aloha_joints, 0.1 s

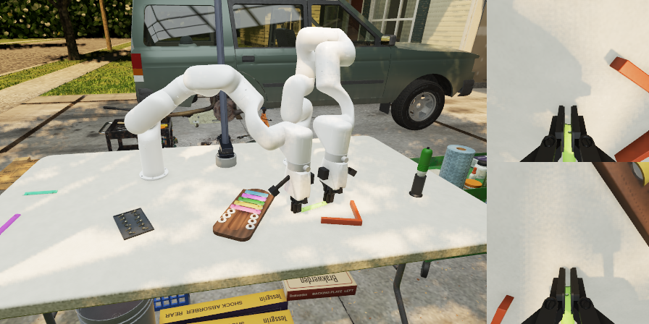R joints -107 -54 150 77 31 57 112, 455 193 788, -1 2 -100, -97 -25 0, 6. L joints -46 4 44 153 -2 24 105, 416 333 790, 1 -4 -100, 96 27 0, 8. Camera 1308 -144 1360, -90 16 -41, 17 99 0
[-0.804, 0.076, 0.766, 2.669, -0.041, 0.412, 1.840, 0.09, -1.861, -0.943, 2.610, 1.339, 0.540, 0.988, 1.955, 0.07]

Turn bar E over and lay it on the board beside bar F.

[-0.807, 0.008, 0.802, 2.657, 0.084, 0.475, 1.746, 0.10, -1.852, -0.909, 2.601, 1.344, 0.545, 1.008, 1.955, 0.09]
